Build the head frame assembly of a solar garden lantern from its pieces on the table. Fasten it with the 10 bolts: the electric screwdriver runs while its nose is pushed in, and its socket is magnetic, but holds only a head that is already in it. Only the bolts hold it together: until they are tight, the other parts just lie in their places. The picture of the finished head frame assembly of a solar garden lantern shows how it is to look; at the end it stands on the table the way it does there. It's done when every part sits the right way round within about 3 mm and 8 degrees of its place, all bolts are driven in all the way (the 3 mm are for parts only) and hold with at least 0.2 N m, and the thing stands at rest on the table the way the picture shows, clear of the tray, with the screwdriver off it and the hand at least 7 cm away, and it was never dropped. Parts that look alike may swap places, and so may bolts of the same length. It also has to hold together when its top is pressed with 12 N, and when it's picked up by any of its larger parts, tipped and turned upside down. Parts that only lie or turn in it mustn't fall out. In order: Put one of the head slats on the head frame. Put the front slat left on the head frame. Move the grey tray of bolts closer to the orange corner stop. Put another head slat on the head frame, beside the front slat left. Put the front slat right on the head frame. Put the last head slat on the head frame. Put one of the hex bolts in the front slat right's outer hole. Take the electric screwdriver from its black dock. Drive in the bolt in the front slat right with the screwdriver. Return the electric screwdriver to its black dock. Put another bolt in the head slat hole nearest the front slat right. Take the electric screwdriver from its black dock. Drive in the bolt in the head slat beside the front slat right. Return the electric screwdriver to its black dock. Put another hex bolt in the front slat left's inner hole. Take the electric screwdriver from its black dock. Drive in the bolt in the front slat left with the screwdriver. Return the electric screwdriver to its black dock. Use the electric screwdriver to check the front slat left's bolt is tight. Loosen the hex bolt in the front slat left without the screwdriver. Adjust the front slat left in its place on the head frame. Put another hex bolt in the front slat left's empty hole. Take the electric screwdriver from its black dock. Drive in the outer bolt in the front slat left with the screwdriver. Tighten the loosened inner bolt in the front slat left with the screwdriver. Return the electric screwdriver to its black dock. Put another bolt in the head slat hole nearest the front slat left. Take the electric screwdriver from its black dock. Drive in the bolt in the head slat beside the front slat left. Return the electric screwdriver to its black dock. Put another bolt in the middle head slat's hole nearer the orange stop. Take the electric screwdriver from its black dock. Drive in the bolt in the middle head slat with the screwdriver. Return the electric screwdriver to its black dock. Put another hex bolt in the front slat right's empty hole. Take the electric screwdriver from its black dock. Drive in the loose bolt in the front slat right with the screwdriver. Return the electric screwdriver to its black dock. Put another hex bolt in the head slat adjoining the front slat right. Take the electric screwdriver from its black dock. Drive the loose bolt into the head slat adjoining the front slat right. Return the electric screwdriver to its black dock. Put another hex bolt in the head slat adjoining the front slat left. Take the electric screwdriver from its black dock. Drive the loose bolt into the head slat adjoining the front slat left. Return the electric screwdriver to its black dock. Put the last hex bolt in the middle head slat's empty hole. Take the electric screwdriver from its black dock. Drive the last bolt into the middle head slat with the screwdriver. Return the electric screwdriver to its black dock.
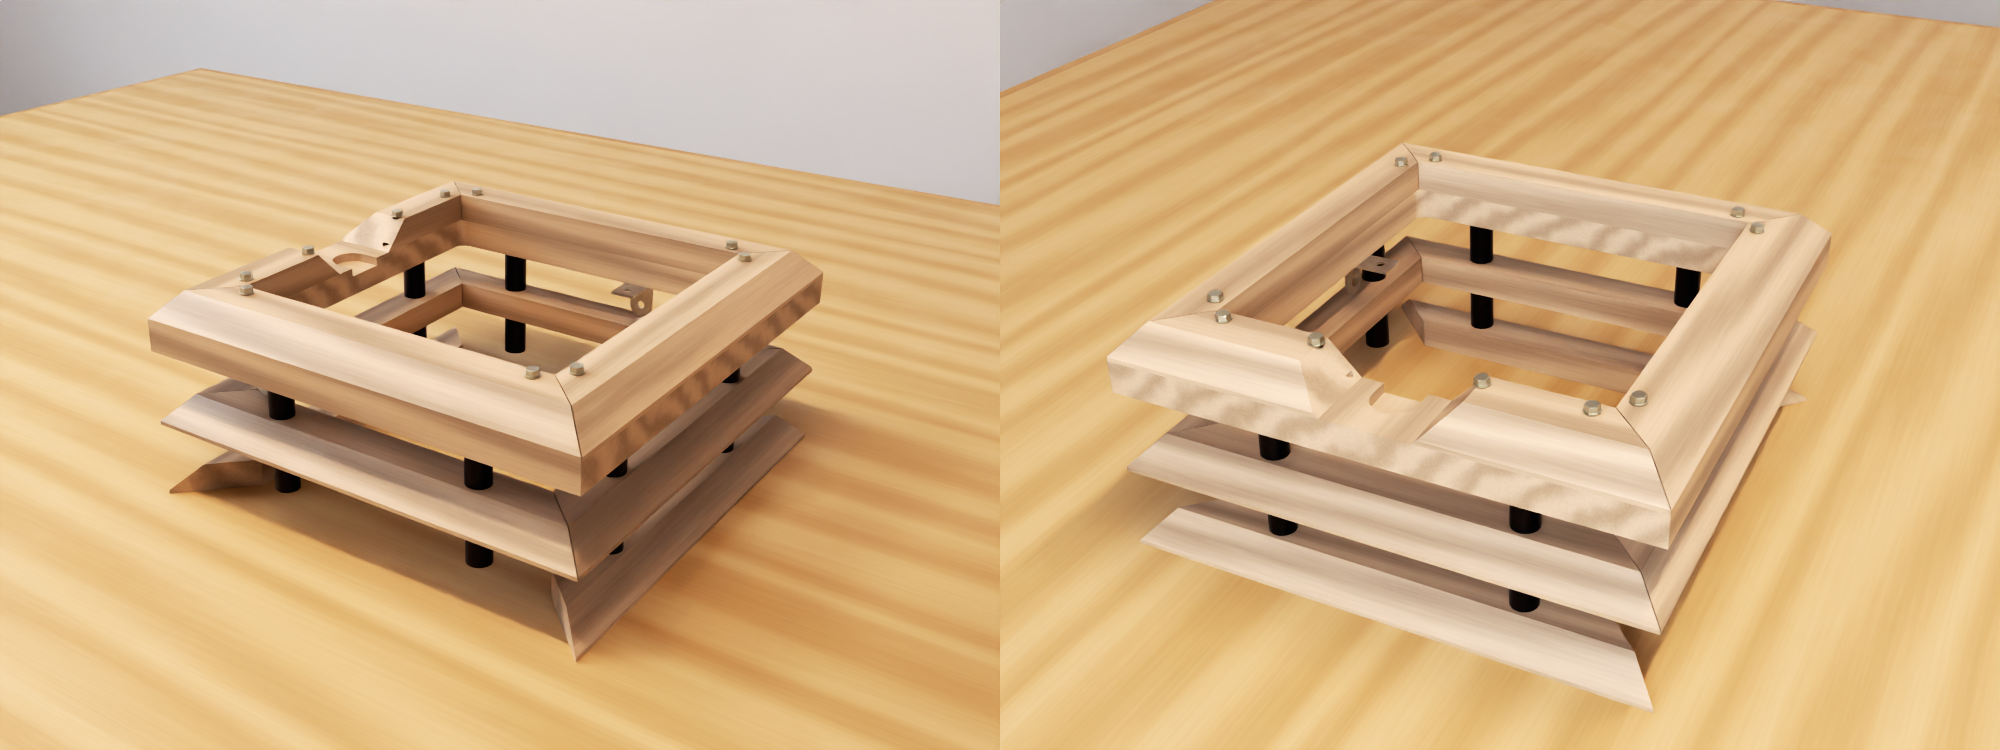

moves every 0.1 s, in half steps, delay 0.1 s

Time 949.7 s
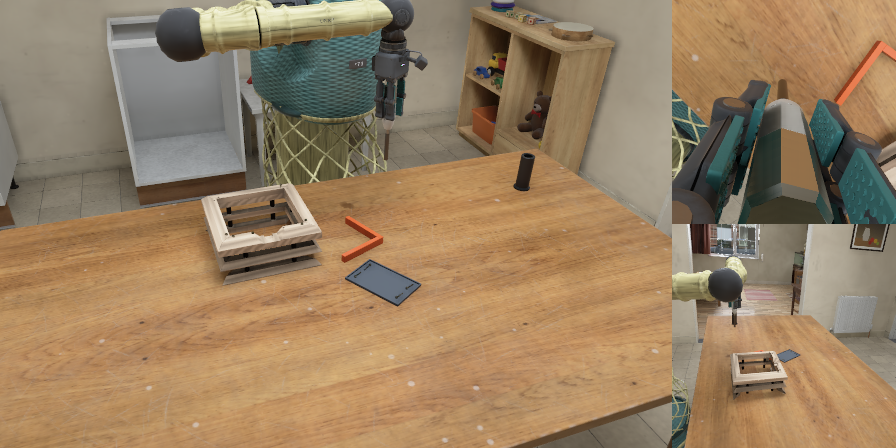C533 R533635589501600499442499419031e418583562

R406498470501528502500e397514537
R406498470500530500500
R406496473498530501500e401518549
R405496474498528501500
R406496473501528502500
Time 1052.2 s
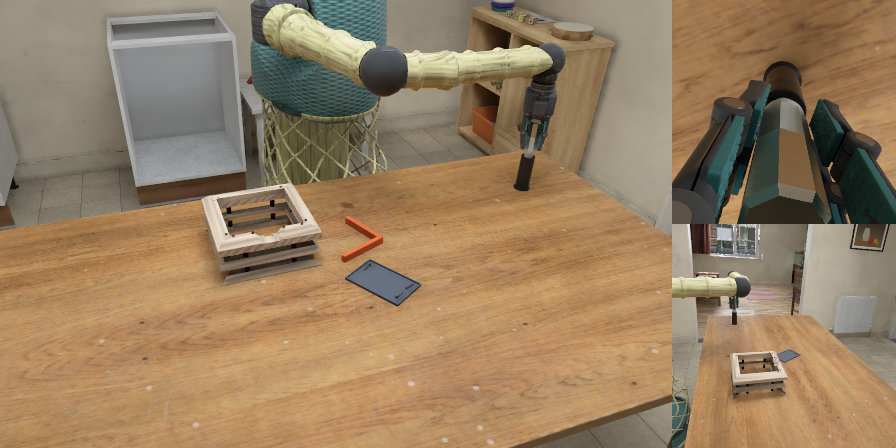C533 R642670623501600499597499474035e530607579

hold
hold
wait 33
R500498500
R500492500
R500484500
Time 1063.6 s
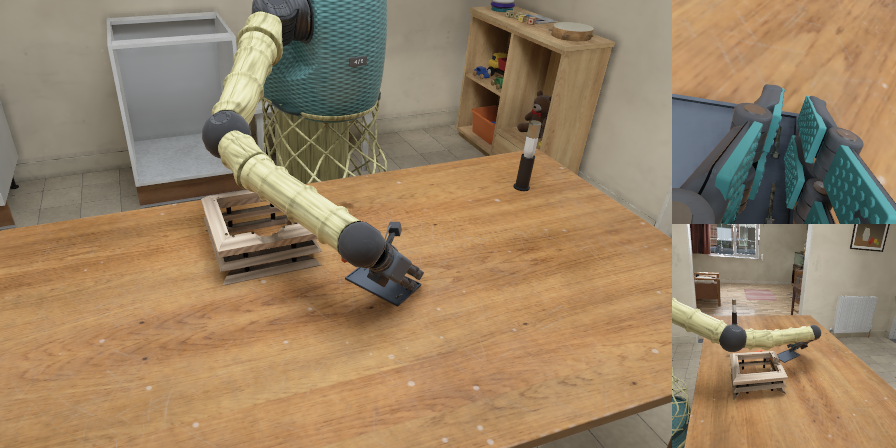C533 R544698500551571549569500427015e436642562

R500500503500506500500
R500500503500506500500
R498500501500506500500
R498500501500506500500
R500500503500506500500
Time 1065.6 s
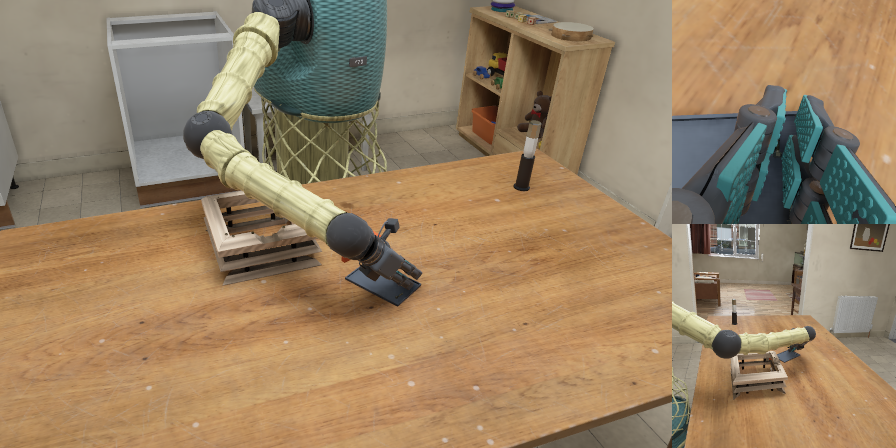C533 R543699501560571537553500415011e425643565

R503502500500496500500
R502504499
R500506500500498500500
R500504503
hold
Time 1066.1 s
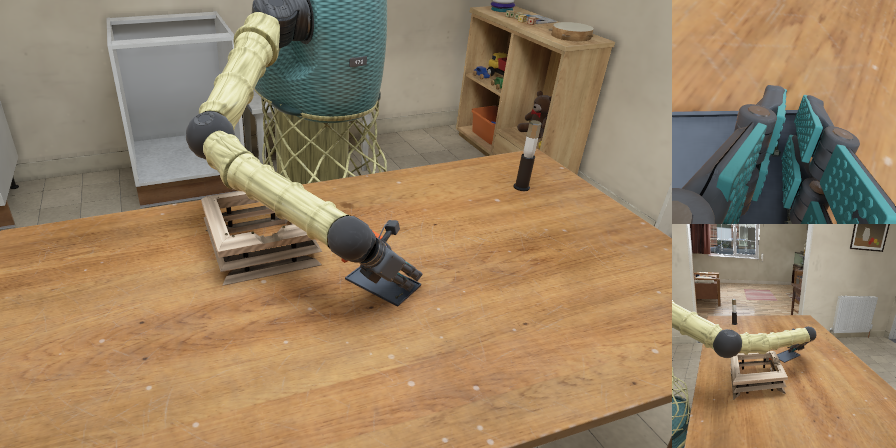C533 R544699501559571539555500416011e426644564

R501504502
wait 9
R501500502
R503498503
hold
R503498503
R503498503
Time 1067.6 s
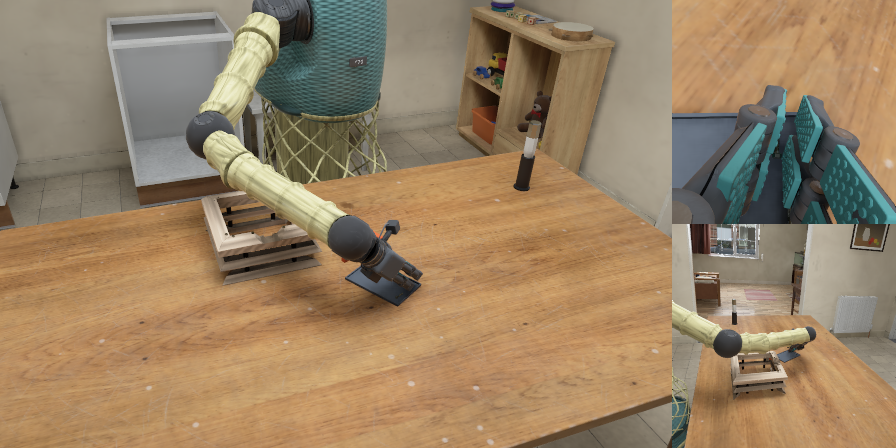C533 R544699501559571539555500417011e426644564

hold
R501502502
hold
hold
R500502500
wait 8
R501502502500500500495
R501502502500500500495
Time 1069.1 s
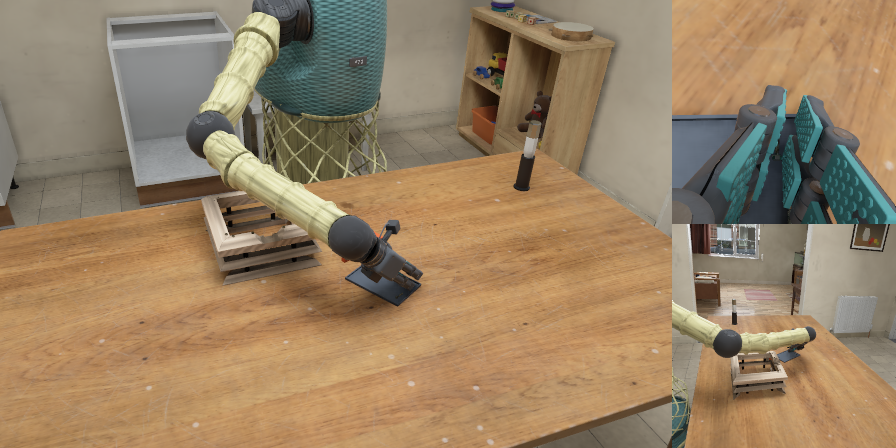C533 R544699501559570539555500417010e426644564

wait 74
R500500500
R500494500
R500486503
R495472507504504505500
R486462511509510508500
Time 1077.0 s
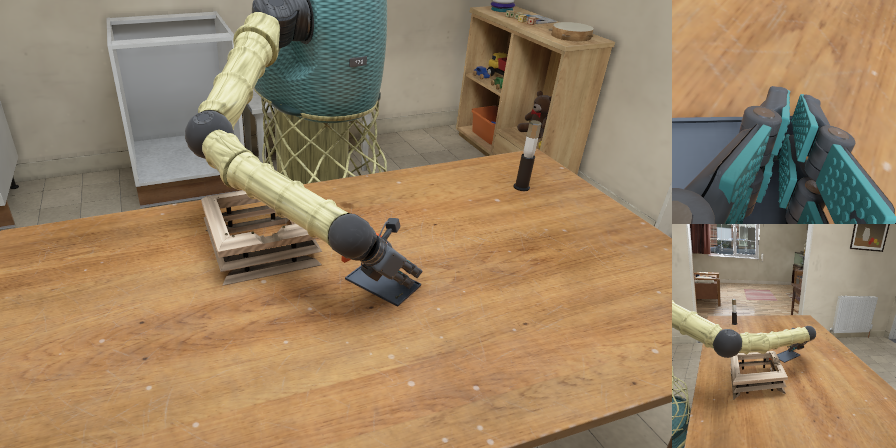C533 R544698502559571539555501416006e426643564

R476466515514518511500e465484505
R468476524520522515500
R457478530526528520500
R452474536533534525500
R447472540535538528500e442476514
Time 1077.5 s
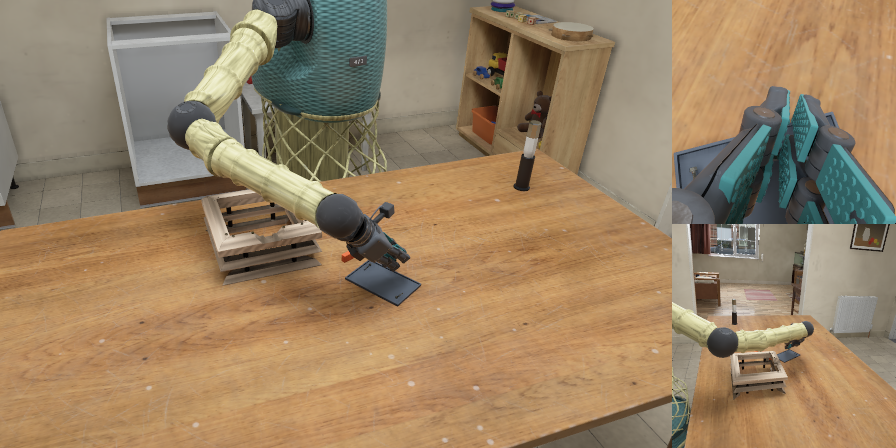C533 R535690507557572540535523409006e416638566

R446472538534538529500
R445474537534538529500
R445474534534538529500
R445474534534538529500e448474519
R446472536532538530500
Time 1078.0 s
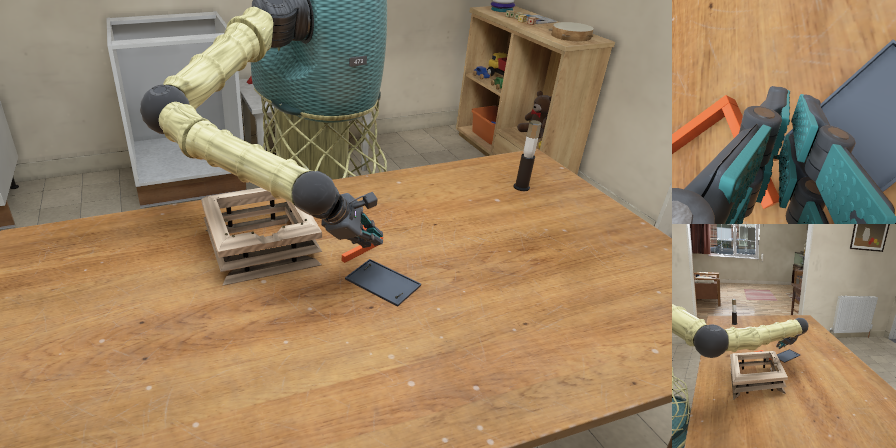C533 R521683517553574543492554417006e400629570

R446472538532538530500
R445470540531538529500
R445470540531540529500e448474524
R446472538531540532500
R445472537531540532500
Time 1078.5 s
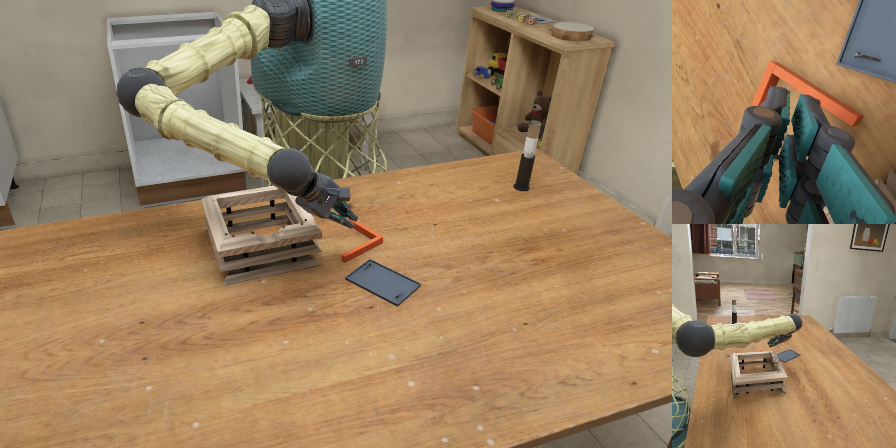C533 R506676528549575545448566446006e386622576

R446470538531540532500
R446470538531540532500
R446472538529538533500e458480531
R445472537528538531500
R445472537526540533500
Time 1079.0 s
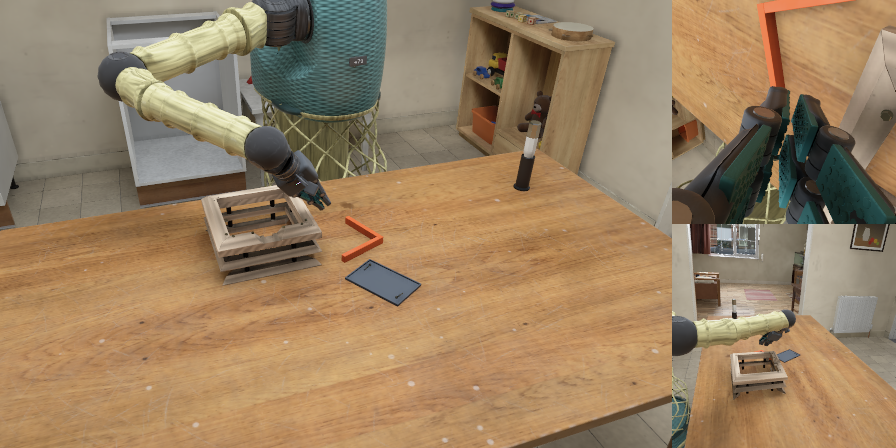C533 R491668538544576548417555488006e373615584

R446470536526540533500
R448468537528540534500
R446470538528540534500e462488536
R446472538526540533500
R448478537524540532500
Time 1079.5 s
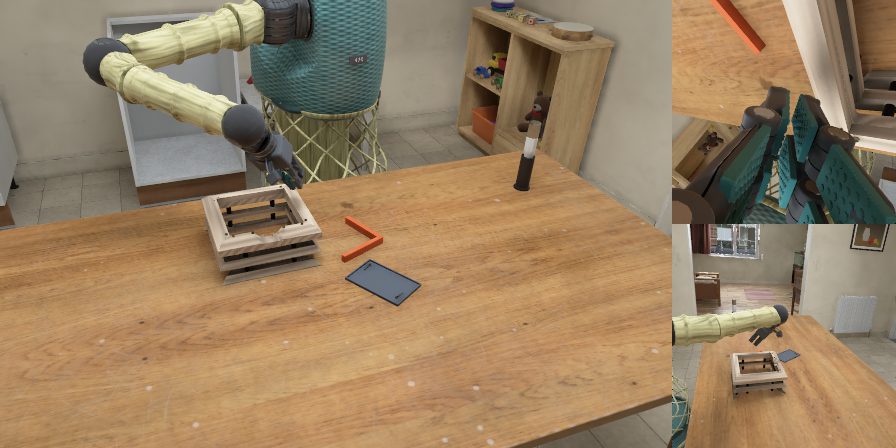C533 R476661548539577551409525533006e362609593

R451484537524538532500
R455504534521534529500
R463528527517528525500
R475546517511518517500e487510516
R486556509508510509500
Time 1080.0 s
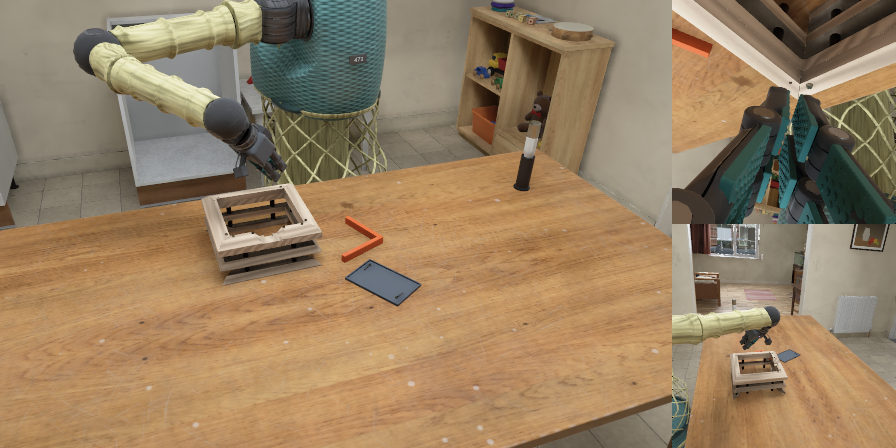C533 R464662556536577553421494562006e353606603

R495554504
R501542502
R501528502
R502516499
hold
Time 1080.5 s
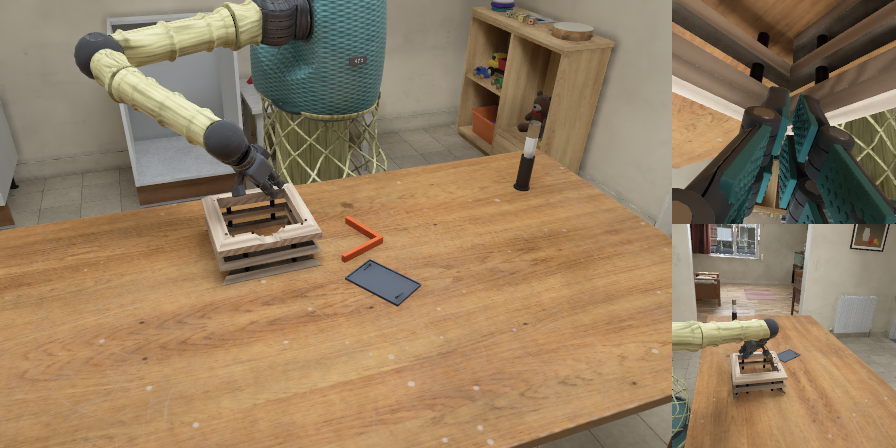C533 R463674557535576554423491563006e353608603

R501502502498500501500
hold
hold
R500498500
hold
hold
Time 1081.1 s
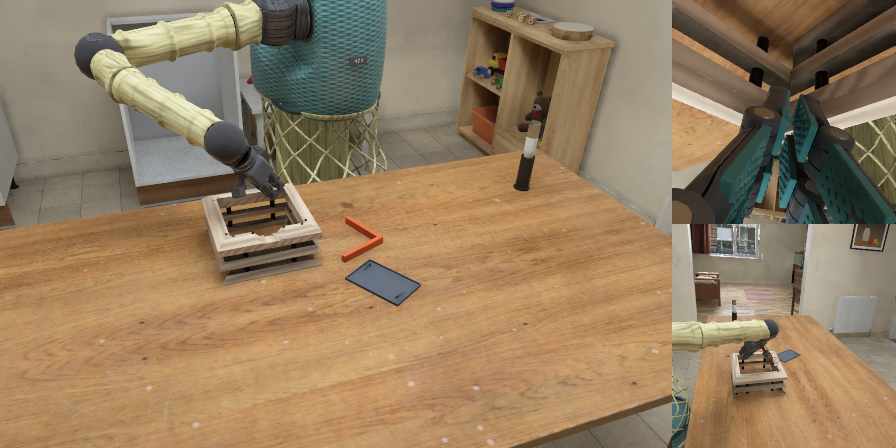C533 R463674557535577553423491564006e353609603

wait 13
R503498503500502500500
R506498508499506498500
R509498511
R509498511500502500500
R508500509
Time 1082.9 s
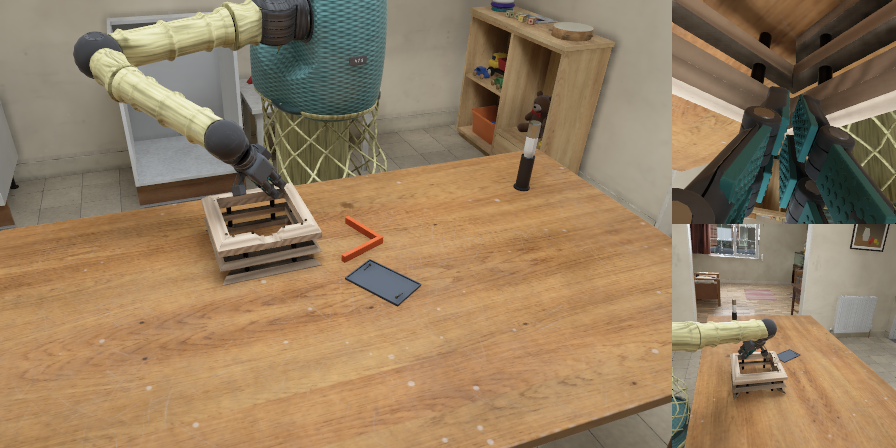C533 R464674558537577552425492566006e352608604

R508500509
R508500509
R508498509
R508500509
R506502508
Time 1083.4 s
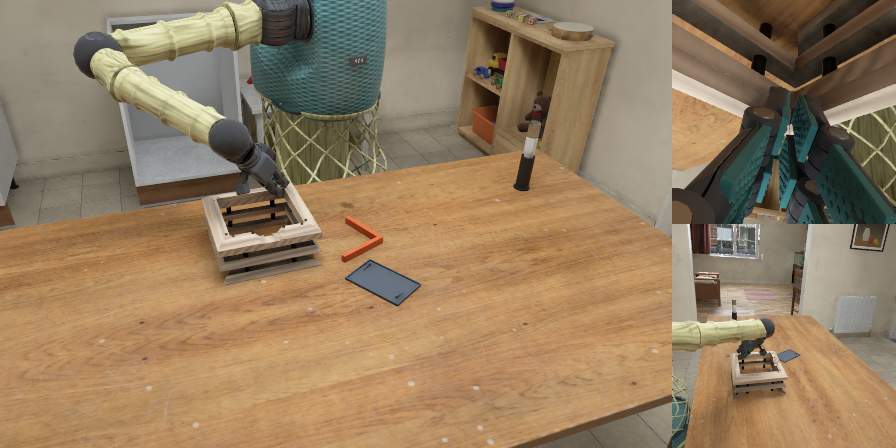C533 R466674560537577552425491566006e352608604

R504502505
R504504502
R503504500
R503506500
R500504500
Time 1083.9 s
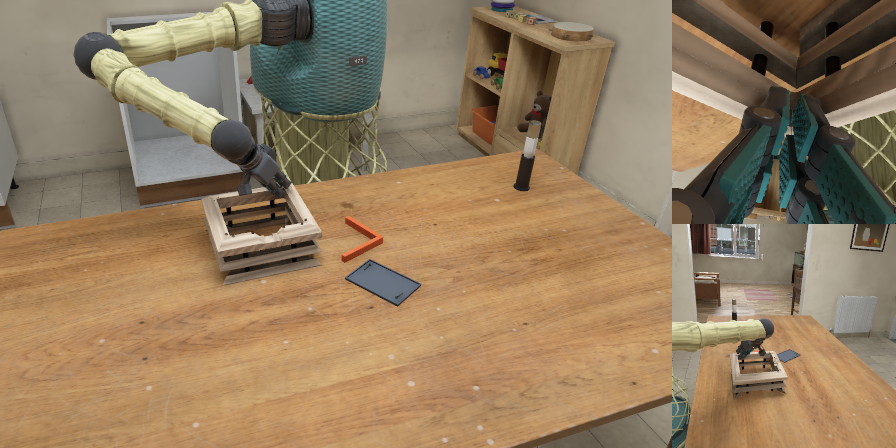C533 R467676561537577552425491566006e353608604

R501498502
hold
hold
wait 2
R500500500
hold
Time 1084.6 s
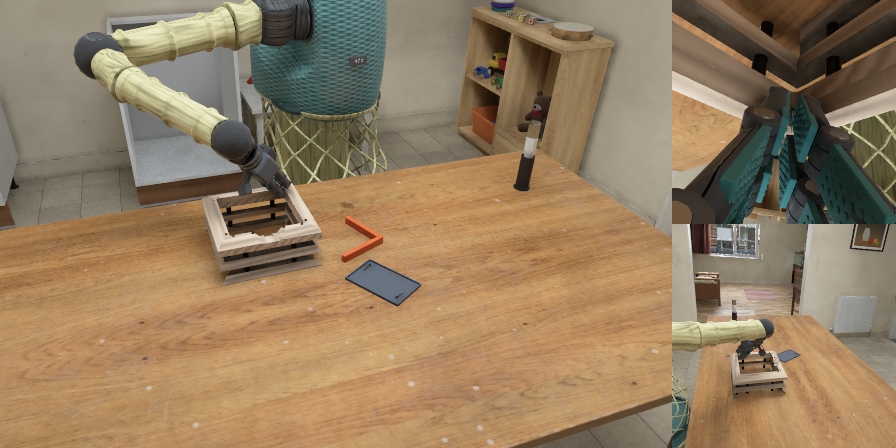C533 R467675561537577552425491566006e352608604

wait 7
R501498502
hold
R500496500
hold
R500496500
R500498500
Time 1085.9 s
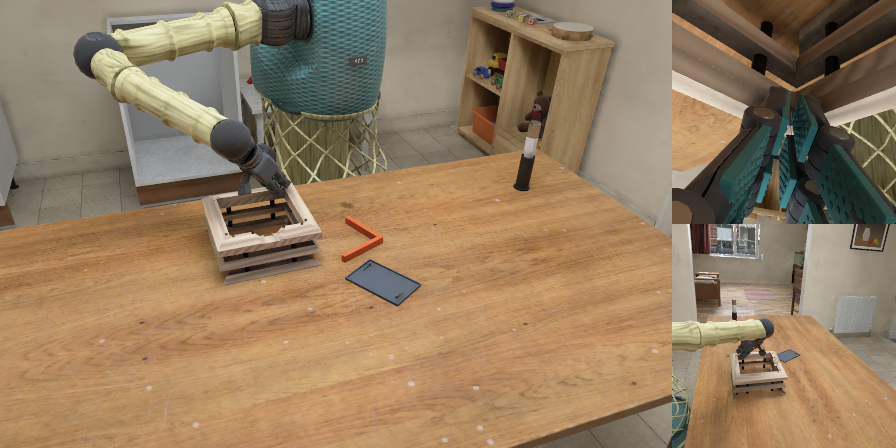C533 R467675561537577552425491566006e352608604

R500500500
R501504502
R501506502
R501506502
hold
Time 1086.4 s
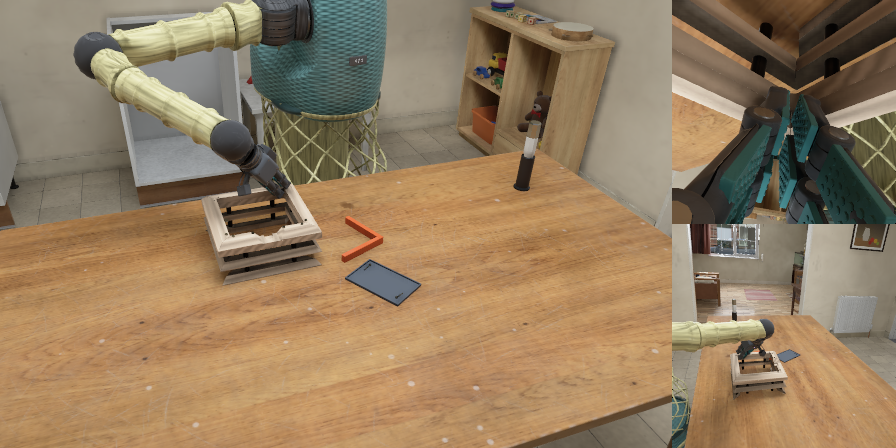C533 R466676561537577552425491566006e352608604

R500498500
hold
hold
hold
hold
hold
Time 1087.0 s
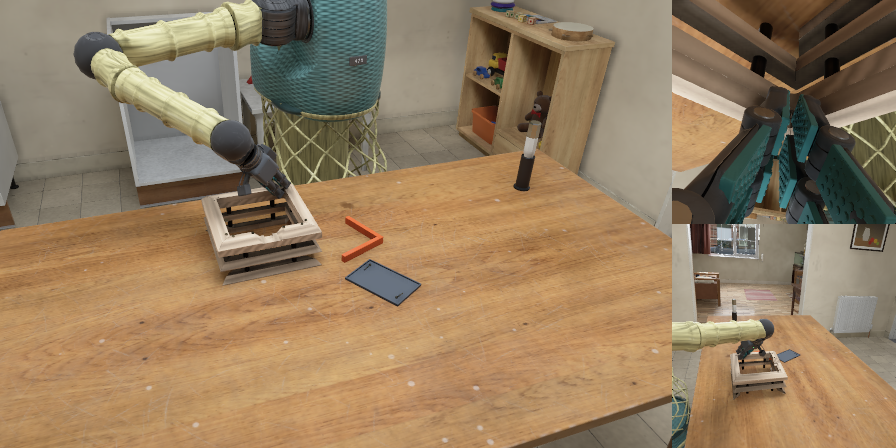C533 R466676561537577552425491566006e352608604

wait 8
R501498502
R501496502
R501494502
R501494502
hold
R501500502
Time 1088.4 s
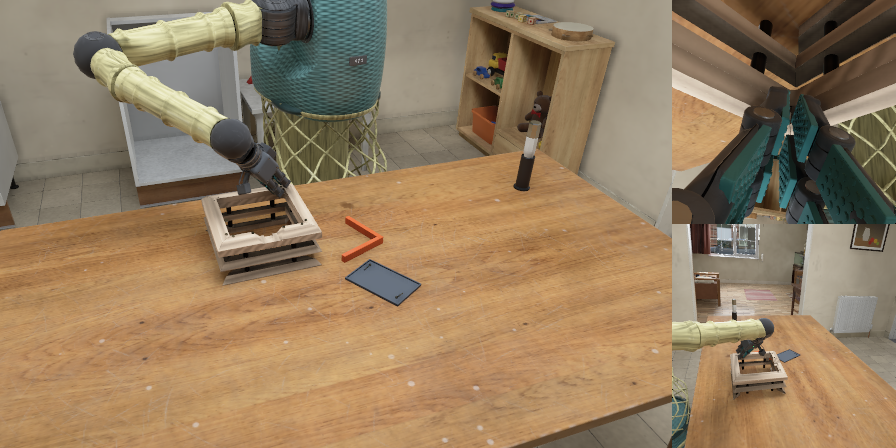C533 R466675561537577552425491566006e352608604

R501504502
R501506502
R503506500
hold
R501502502
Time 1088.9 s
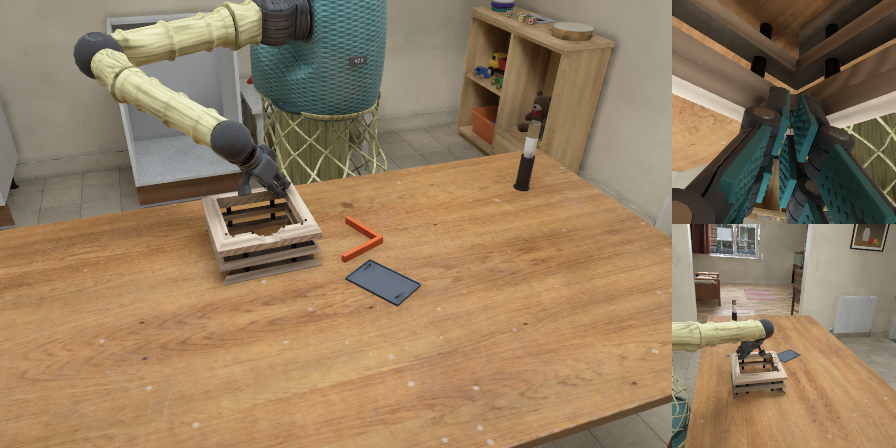C533 R467676561537577552425491566006e352608604

hold
R501502502
R500502500
R500502500
hold
R501500502
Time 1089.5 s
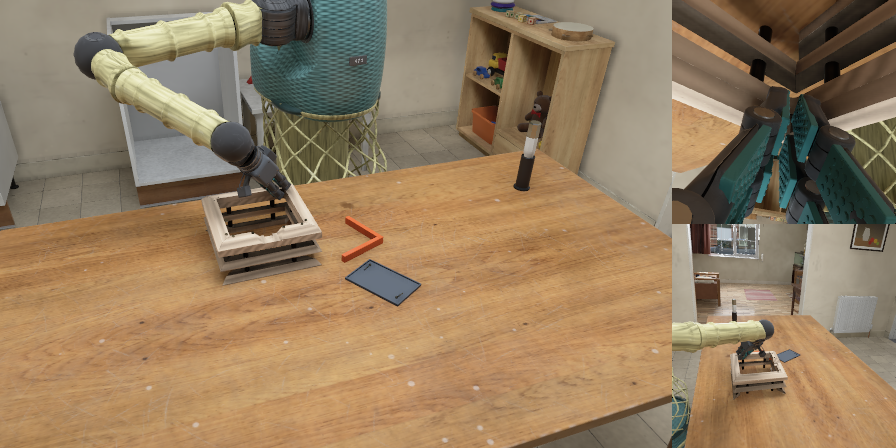C533 R467677561537577552425491566006e353608604

hold
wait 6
R501500502500500500505
hold
hold
hold
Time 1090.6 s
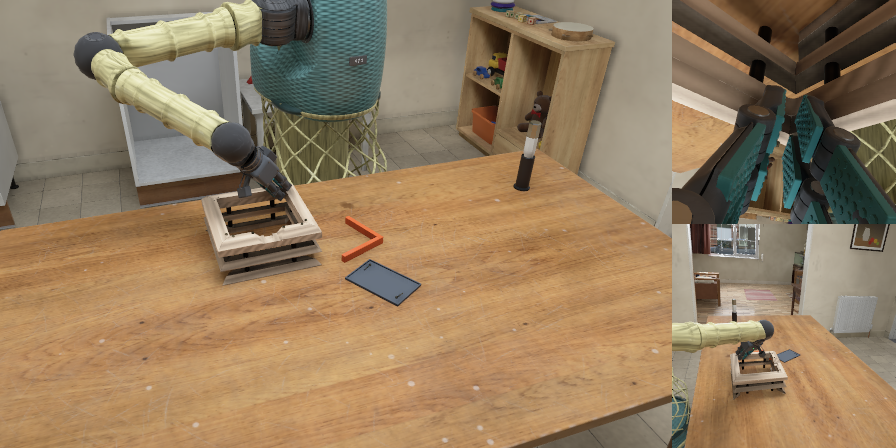C533 R467677561537577552425491566011e353609604

hold
hold
hold
hold
hold
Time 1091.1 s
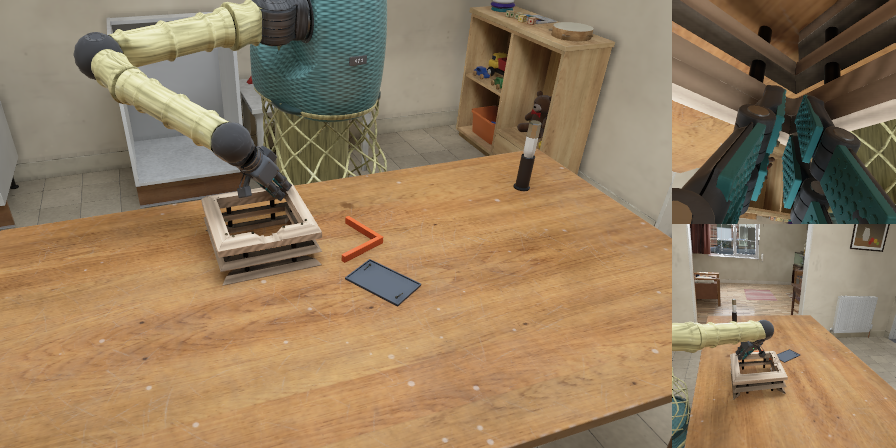C533 R467677561537577552425491566011e353609604

hold
hold
hold
hold
hold
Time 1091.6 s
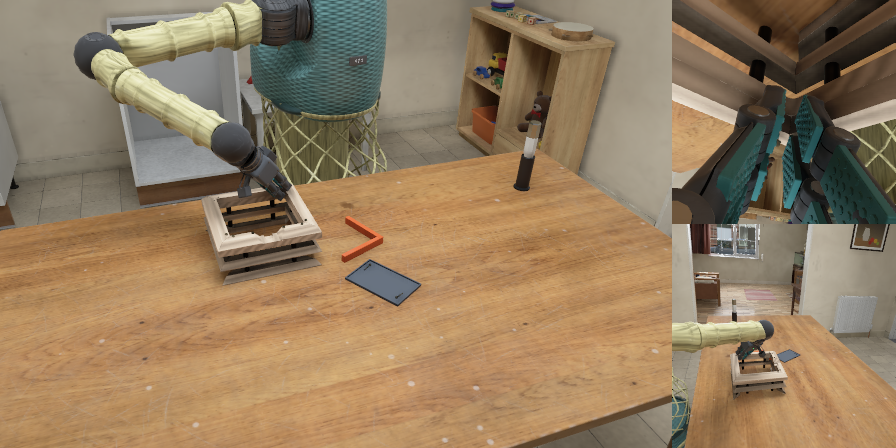C533 R467677561537577552425491566011e353609604

hold
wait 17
R500496500
R501488502
R505478503499500498500
R515470506496496498500
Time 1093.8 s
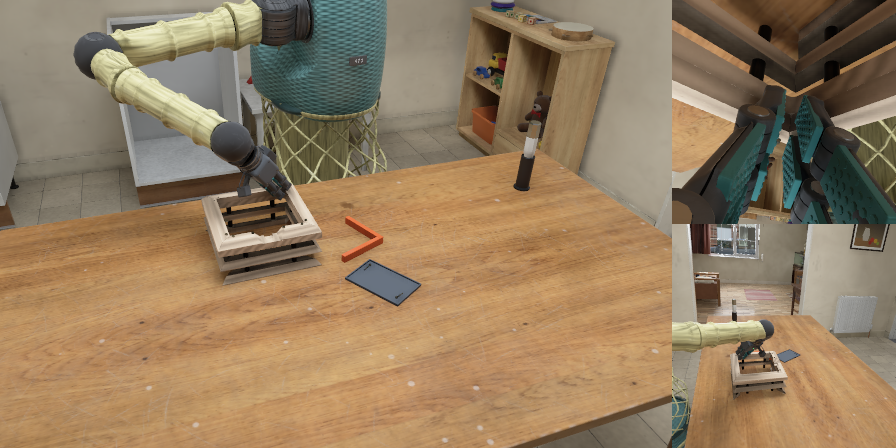C533 R467675561537577552425491566011e352608604

R526466510492490496505
R541474516489486493500
R555484520487480490500
R569486524483474488500
R579486528480470488500
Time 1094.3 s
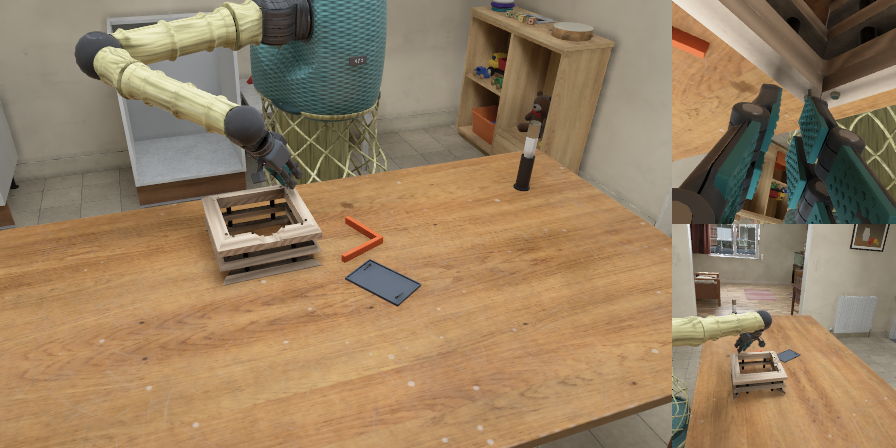C533 R475669564536579550418500558016e355608601

R582486529480470488500e542510456
R585486529480468488504
R585484529481468487500
R588482529481468487500e556506452
R586484530480468488500
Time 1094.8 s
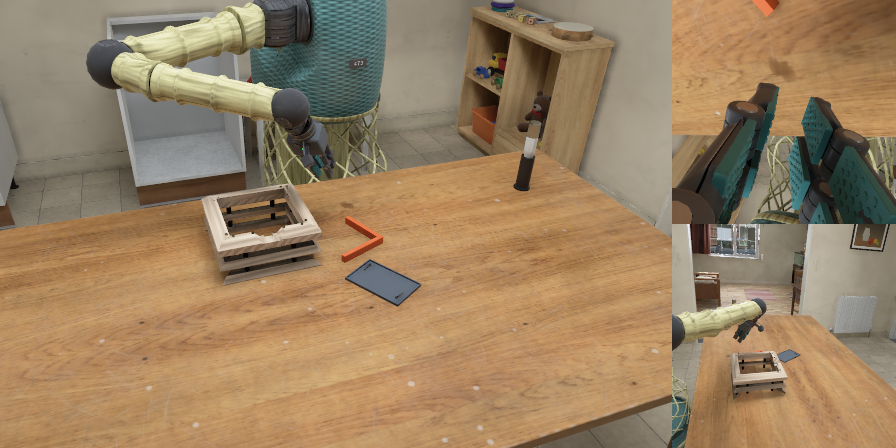C533 R497666571531584545407518530020e367609589

R586486530480466488505
R585486532480466488500e569506449
R585482532481466489500
R582482531482466491500e578504453
R584480530482466491504
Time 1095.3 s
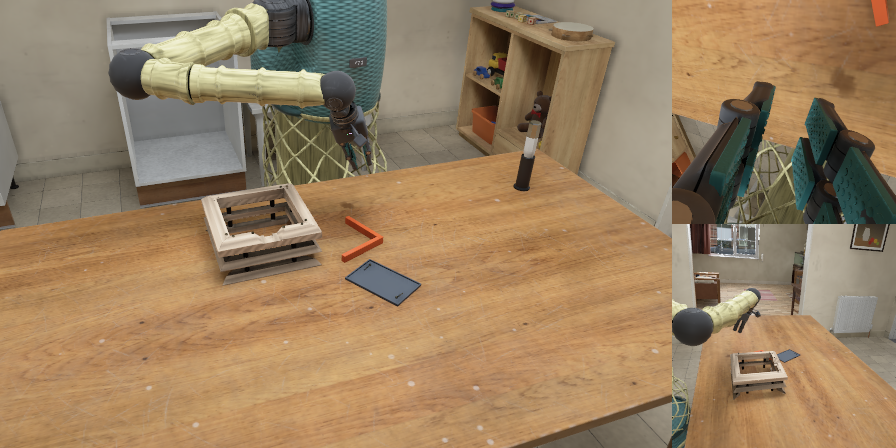C533 R520662580527589538405531495025e385610575

R583488533482464491500e584500458
R582488531482464491500
R581486530482464491500e591496463
R584484530484464493505
R584482530484464493500e599494469
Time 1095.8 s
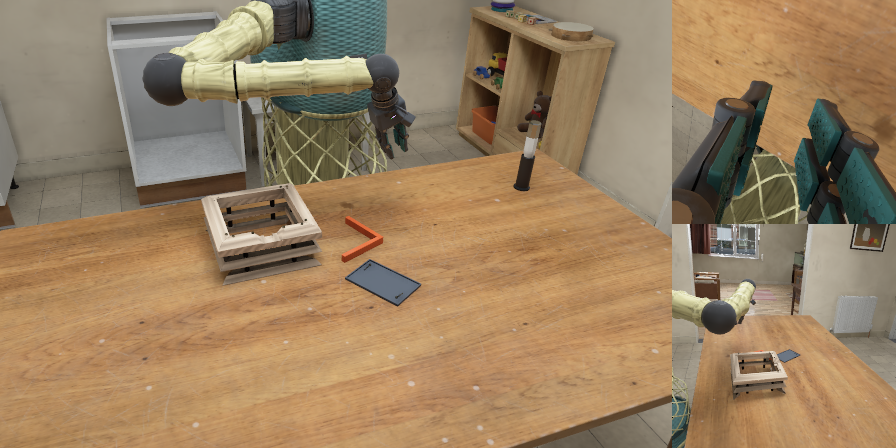C533 R542658588522592531415534459029e409609563

R584478530484464493500
R582484531485464494500e603490478
R584484530485464494504
R585486532486462496500e605490487
R584484530485462497500
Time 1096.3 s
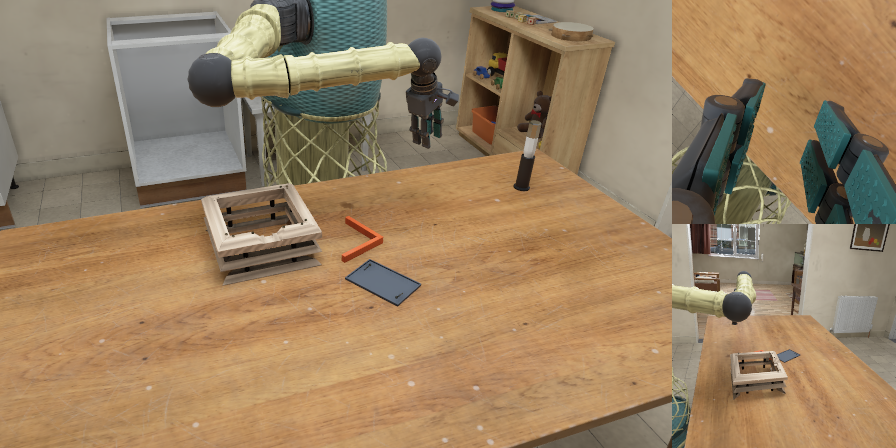C533 R564653595517595525436530429038e437606556

R585486532485464497500e607486496
R584486530486464496505
R582482529487462497500e603484507
R582478529487462497500
R583484533486462499500e604484514
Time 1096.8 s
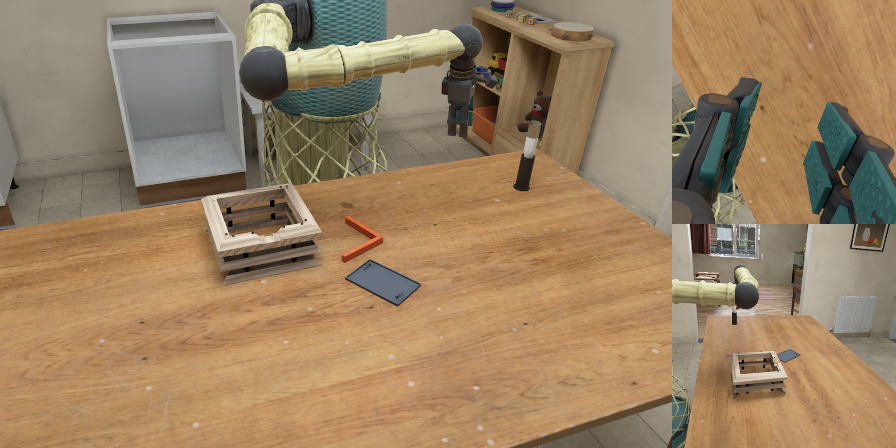C533 R587649603512598518466521408044e466601556

R585482532486462499505
R583490533489460499500e601484523
R582492531490460500500
R584488530490462500500e597484534
R585488532488462502504
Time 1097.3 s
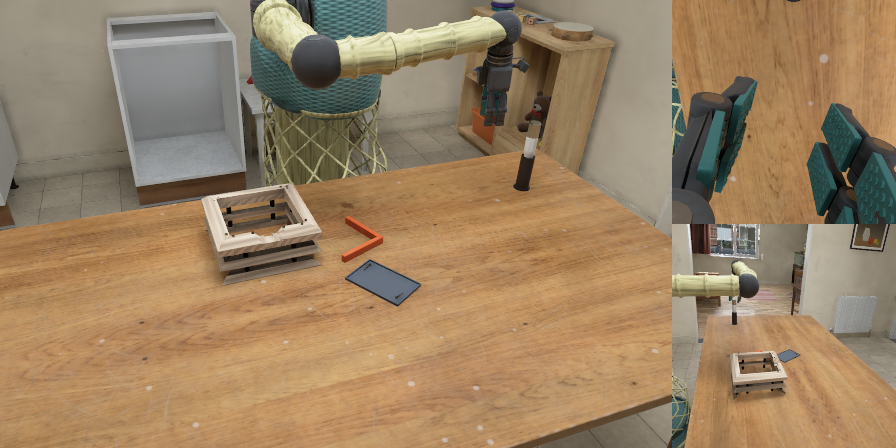C533 R609645611507599511502511401048e493596561

R584486530490462500500e592484541
R578484527490464500500
R567492526491468502500e575488539
R560492523493472501503
R552494517494476502500e553492534
